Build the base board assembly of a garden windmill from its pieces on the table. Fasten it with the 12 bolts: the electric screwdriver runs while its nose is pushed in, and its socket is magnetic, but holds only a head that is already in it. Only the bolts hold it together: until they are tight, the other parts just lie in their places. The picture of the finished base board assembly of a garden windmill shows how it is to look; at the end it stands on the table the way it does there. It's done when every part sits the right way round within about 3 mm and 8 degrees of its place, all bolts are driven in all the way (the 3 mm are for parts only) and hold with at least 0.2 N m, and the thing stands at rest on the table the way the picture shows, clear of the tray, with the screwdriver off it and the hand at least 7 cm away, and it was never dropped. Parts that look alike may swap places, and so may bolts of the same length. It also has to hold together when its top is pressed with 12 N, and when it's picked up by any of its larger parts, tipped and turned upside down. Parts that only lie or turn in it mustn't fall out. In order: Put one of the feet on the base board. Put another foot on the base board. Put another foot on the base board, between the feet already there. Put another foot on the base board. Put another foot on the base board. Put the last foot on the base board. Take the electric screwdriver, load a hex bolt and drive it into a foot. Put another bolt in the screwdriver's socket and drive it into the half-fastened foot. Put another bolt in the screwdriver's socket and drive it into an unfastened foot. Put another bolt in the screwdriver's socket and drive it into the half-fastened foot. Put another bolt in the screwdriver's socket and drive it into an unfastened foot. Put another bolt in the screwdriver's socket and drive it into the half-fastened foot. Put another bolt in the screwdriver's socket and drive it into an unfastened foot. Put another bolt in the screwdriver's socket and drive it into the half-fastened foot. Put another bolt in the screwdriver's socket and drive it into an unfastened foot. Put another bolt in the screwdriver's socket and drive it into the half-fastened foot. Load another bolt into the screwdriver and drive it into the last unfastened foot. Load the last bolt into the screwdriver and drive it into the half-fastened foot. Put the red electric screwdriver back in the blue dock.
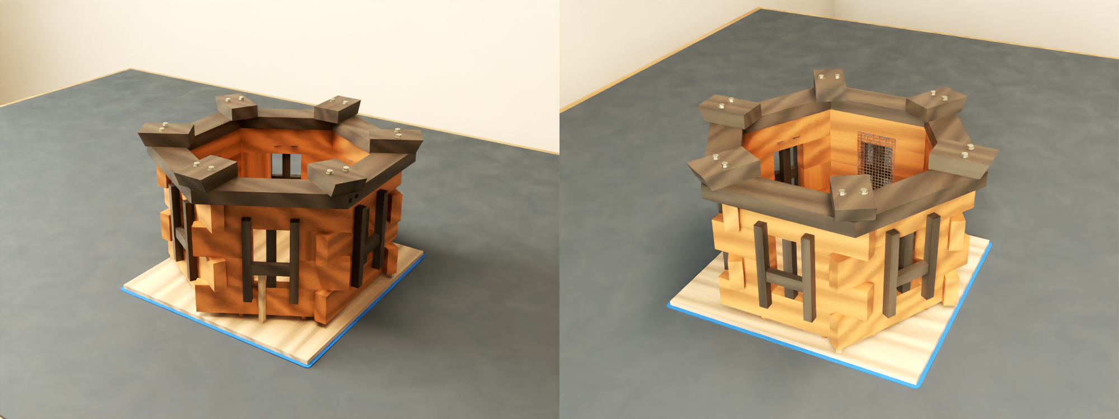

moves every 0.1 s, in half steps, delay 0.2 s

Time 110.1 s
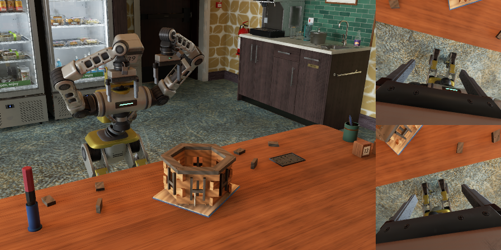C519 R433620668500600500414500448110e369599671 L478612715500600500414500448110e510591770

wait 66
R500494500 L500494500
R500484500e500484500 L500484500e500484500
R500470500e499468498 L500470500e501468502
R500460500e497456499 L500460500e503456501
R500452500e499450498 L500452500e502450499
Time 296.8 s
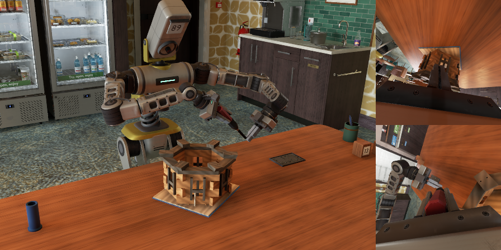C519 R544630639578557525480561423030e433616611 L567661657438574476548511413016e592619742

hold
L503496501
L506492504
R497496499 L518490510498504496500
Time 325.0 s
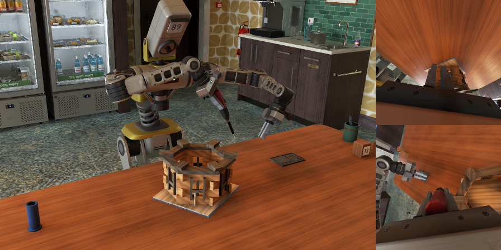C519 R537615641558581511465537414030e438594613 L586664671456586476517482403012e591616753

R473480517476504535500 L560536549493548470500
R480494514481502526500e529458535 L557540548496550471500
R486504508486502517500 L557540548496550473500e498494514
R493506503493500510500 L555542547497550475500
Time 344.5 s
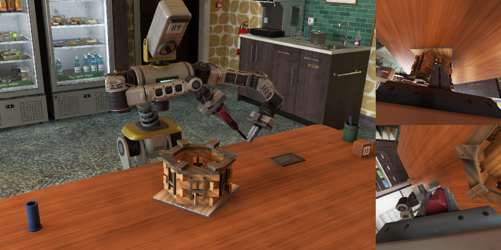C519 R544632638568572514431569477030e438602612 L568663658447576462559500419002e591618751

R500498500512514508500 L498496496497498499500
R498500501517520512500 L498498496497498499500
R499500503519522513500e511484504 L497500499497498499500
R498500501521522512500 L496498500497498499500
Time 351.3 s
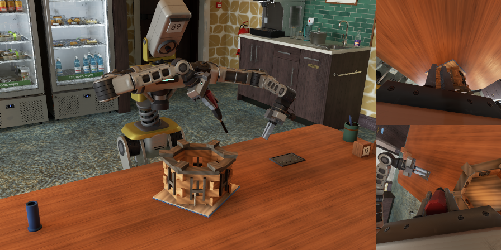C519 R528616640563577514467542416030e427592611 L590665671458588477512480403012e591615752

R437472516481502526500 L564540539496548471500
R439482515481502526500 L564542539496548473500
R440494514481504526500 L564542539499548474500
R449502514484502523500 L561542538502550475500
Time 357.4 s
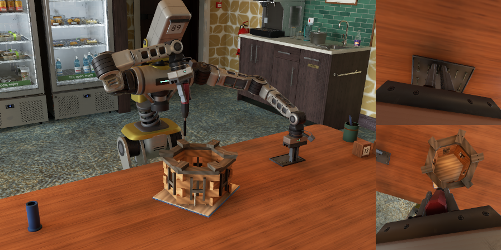C519 R501614646525596485448500415030e426574618 L630703694500600500412500453012e590623750

R502500499500514500500
R501498502500516500500
R499498503500516500500
R498498501500516500500
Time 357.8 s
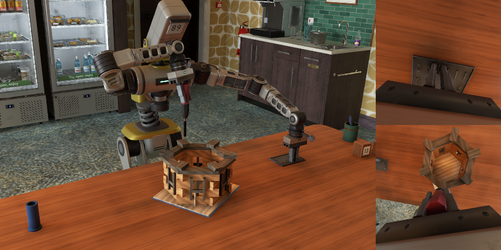C519 R501615646523596482439500421030e427573618 L630703694500600500412500453012e590623750

R497498499500514500500
R497498497500514500500
R497500497500516500500e501488506
R500502500501516502500
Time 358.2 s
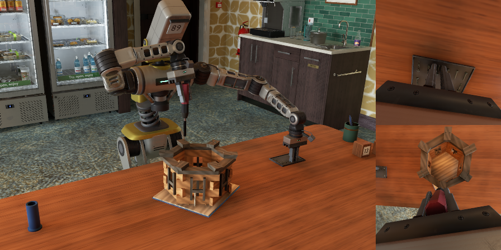C519 R500615646521595479430500429030e428571619 L630703694500600500412500453012e590623750

R503502501501512502500
hold
hold
R498498501500500500500
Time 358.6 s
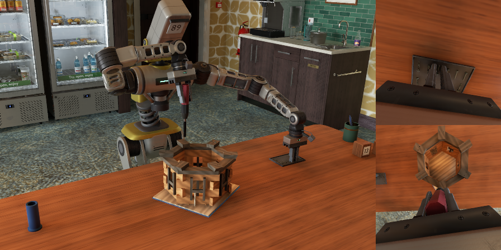C519 R501615646519596478423500437030e429569620 L630703694500600500412500453012e590623750

hold
hold
hold
hold
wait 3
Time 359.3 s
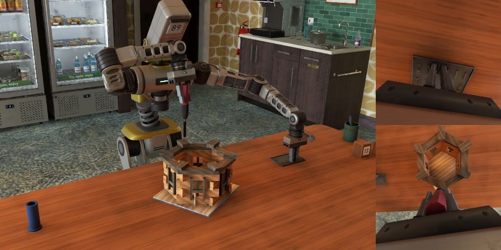C519 R500615646519596477423500437030e429569620 L630703694500600500412500453012e590623750

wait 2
L500504500500500500488
R500506500
R500514500
R500514500
R500508500
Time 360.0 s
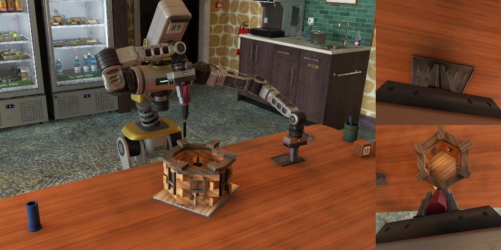C519 R500617646519596477423500437030e429569620 L630703694500600500412500453002e590623749

R500506500
R501508502
R501510502
R500514500
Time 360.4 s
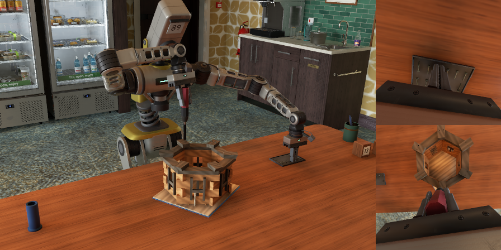C519 R500619645519596478423501437030e429571620 L630703694500600500412500453002e590623749

R500514500
hold
hold
hold
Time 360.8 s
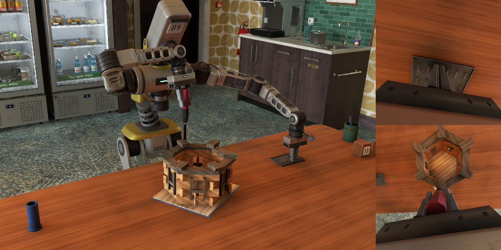C519 R500620646519595477423500437030e429571619 L630703694500600500412500453002e590623749

hold
hold
L500502500
L500498500
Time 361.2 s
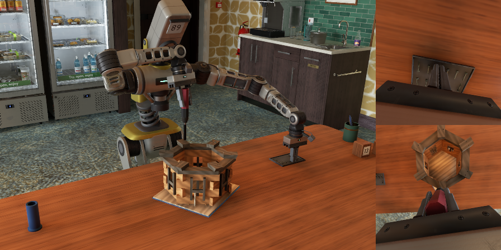C519 R500620646519595477423500437030e430571619 L630703694500600500412500453002e590623749

L500490500
L497478497499498503500
L491470495497492503500
R500510500 L480462489496482506500
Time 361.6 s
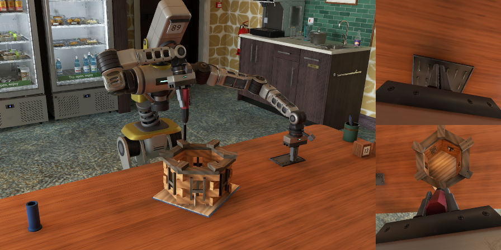C519 R501620646519595477423500437030e430571619 L630701694500600500412500453002e591623750

L467456482496472511500
L454456473494462516500
L447458465493456519500
L441462463492452521500
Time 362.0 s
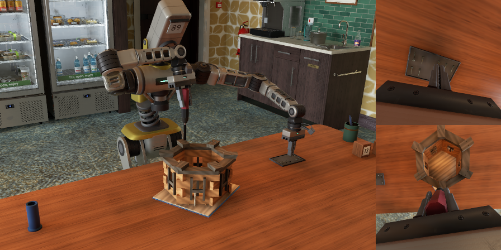C519 R501620646519595477423500437030e430571619 L624693691494600496421493439002e591620753

L439464462494450525500
L436466461496450526500
L435466459498450525500
R499510498 L436468461501452526500e503492501
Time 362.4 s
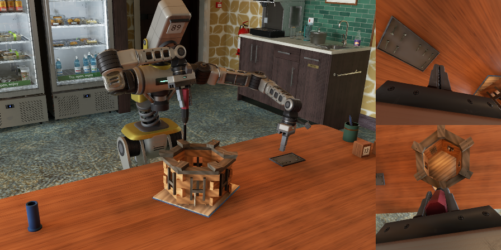C519 R501620646519595477423500437030e430571619 L611684683481597487451479415002e591619754

Re497502499 L436468461502452528500
L436468461503452530500
L434470462503454530500
L433472460505454531500
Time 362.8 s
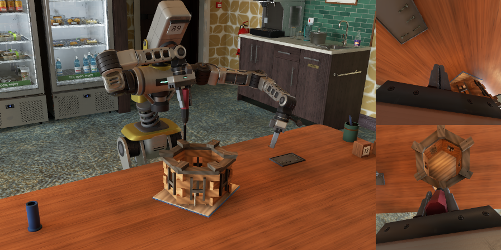C519 R501620645519596477423500437030e429571620 L597676674469592478491474404002e591617754

R500508500 L435470459508454532500
L435470459509456533500
L437470463509460533500
R500510500 L445472466510464531500
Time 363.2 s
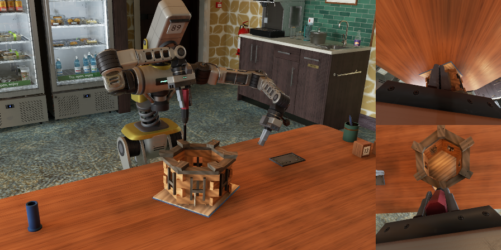C519 R500620646519596477423500437030e429571619 L582670666457585469530481406002e591617753

L454474471508470527500
L468482479507478519500
L479490488505486511500
hold
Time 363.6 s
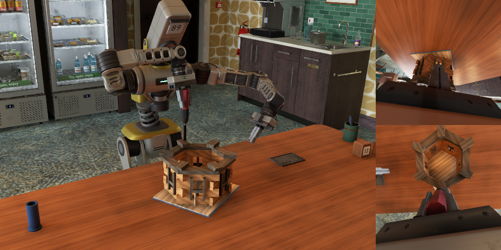C519 R501620646519596477423500437030e429571619 L570664659448577463555497417002e591618751

L499498498
hold
hold
hold
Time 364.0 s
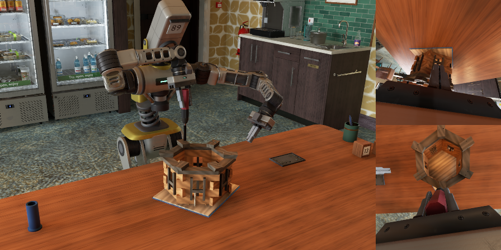C519 R501620646519596477423500437030e429571619 L568663658447576462559500419002e591618751

R500510500
hold
hold
hold
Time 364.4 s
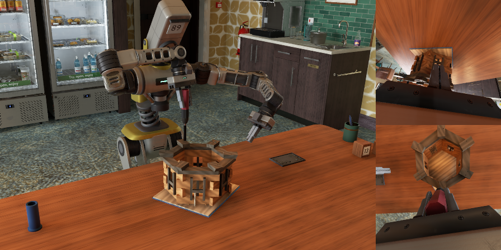C519 R501621646519596477423500437030e429571619 L568663658447576462559500419002e591618751

hold
hold
R498510501
hold
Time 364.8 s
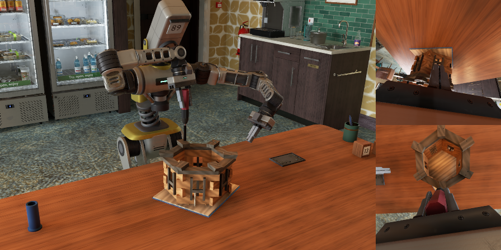C519 R501621646519596477423500437030e430571619 L568663658447576462559500419002e591618751

hold
R500510500
hold
hold
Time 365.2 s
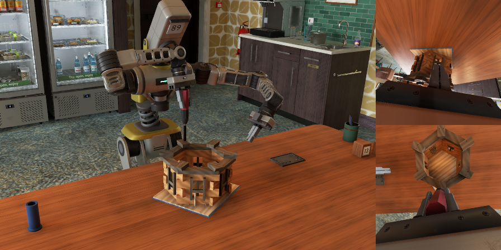C519 R500621646519595477423500437030e429571619 L568663658447576462559500419002e591618751

hold
hold
hold
hold
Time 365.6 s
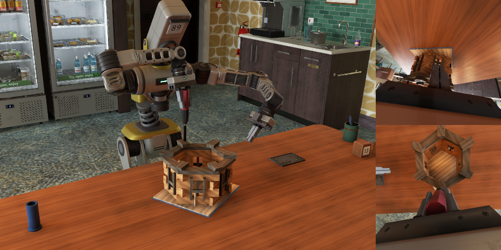C519 R500621646519595477423500437030e429571619 L568663658447576462559500419002e591618751

hold
hold
R500510500
hold
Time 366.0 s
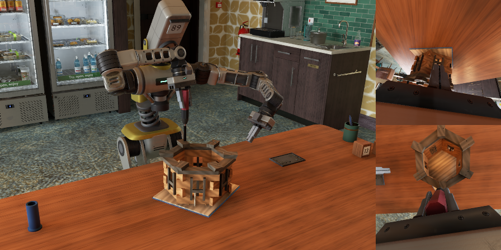C519 R500621646519595477423500437030e429571619 L568663658447576462559500419002e591618751

hold
hold
hold
hold
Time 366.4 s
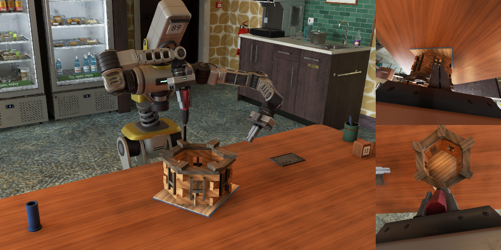C519 R501621646519595477423500437030e430571619 L568663658448576462559500419002e591618751

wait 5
R500506500
R500500500
R500492500
R502484499502500499500
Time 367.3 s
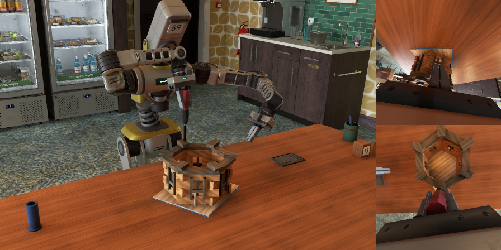C519 R501621646519596477423500437030e430571619 L568663658447576462559500419002e591618751

R511474495505502496500
R523466494508506490500
R536474488514508483500
R547484483518510476500
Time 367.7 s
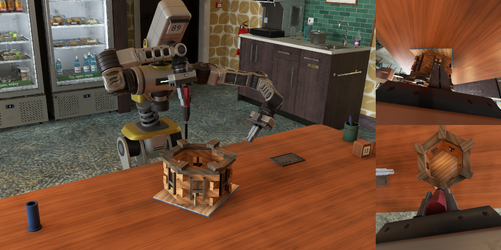C519 R502617645521596480422504438030e429571620 L568663658447576462559500419002e591618751

R553492482520512476500
R556500483521512475500
R561508483521512475500
R561516485523510474500
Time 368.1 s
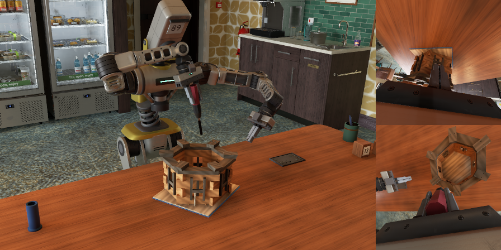C519 R513614641535593490419525446030e429575618 L568663658448576462559500419002e591618751

R562522487523510474500e505540487
R561528485524512476500
R561532490524510476500
R560538492525508478500
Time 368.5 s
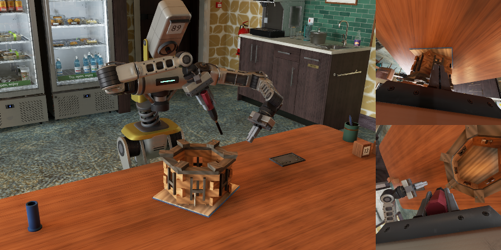C519 R527618638553585502423549460030e430583614 L568663658447576462559500419002e591618751

R554540497520508482500
R546536503516506486500
R534528511511502491500
R522520510506502493500
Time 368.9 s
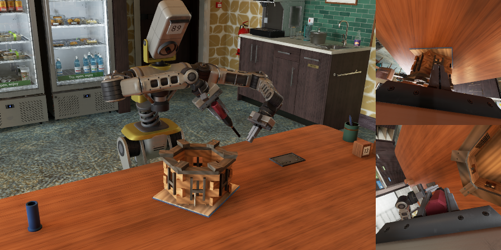C519 R539627636565575512429566474030e434594612 L568663658448576462559500419002e591618751

R512512508
R505506506
hold
hold
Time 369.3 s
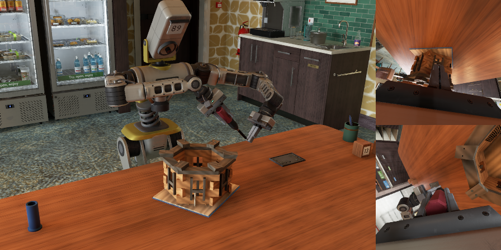C519 R544631638568572514431569478030e437598612 L568663658447576462559500419002e591618751

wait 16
L500498500
L497496499
L497494497
L497496497
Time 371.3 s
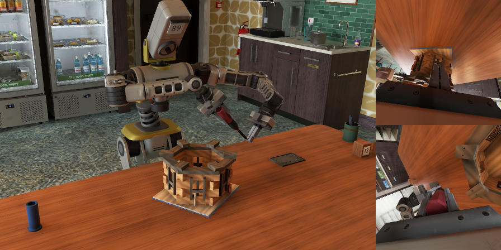C519 R544632638568572514431569478030e437598612 L568663658447576462559500419002e591618751

R500498500504502500500 L497496497498500501500
R498500501511512506500 L497496497497498499500
R498500501517520512500 L497498497
R498500501517522514500 L497498499497498499500
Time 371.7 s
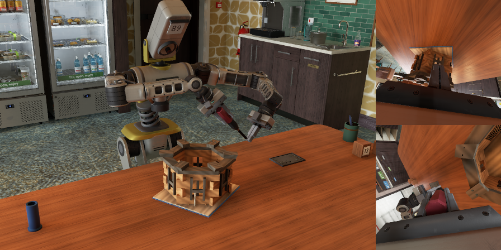C519 R544632638568572514430569481030e437599612 L568662657447576461559499419002e592618750

R498500501519524513500 L497500499497498499500
R498500501519524513500 L496498502497498499500
R499500503519522513500e513484505 L496496502497498499500
R501502502519522513500 L500496500497496499500
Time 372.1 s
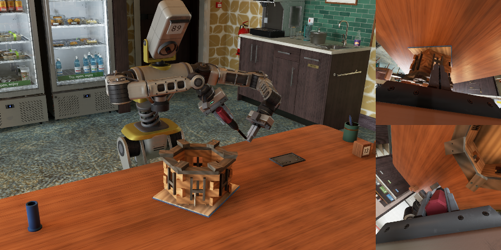C519 R543632638562577513422562503030e439596613 L567662657449576459560497420002e591618751

R499502503512516508500 L502498499
R500502500498498496500 L499498498
R502498499486482489500 L499498498501502502500
R503498501483476486500 L497498499502504504500
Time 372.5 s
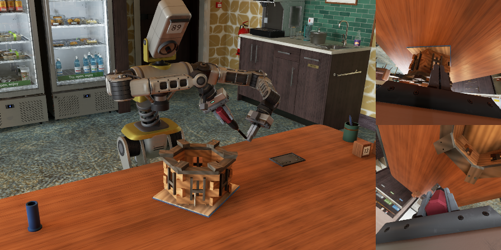C519 R543632638558580513419555519030e442594613 L568662657451576457562496421002e591617753

R503498501481476487500
R501498502481478487500 L497498499503502501500
R501498502483478486500 L497498499503504501500
R503498501483476486500 L499498498501504502500
